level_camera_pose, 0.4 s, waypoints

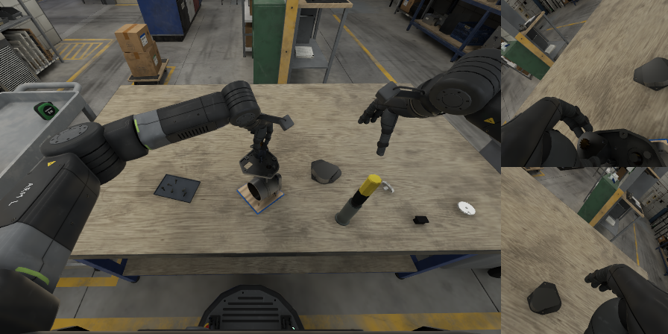R 311 351 391, 0 100 0, 0 0 100, 96, tips 15 -12 123, 21 106 124, 4 106 125, -13 107 122, -28 104 102. L 33 446 450, -2 100 -3, -44 -4 -90, 33, tips 15 -21 125, 24 -68 126, 6 -69 125, -10 -43 56, -22 -42 51. Base. Head 0 50. Camera 1410, 0 78 63, 100 0 0
R578588348500600500500500600096t500500500i500500500m500500500r500500500l500500500 L508612362498600497456496410033t500500500i500500500m500500500r500500500l500500500 B500500500 E500500

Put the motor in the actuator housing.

L508613362500600500456500410017t501479495i498511497m500508497
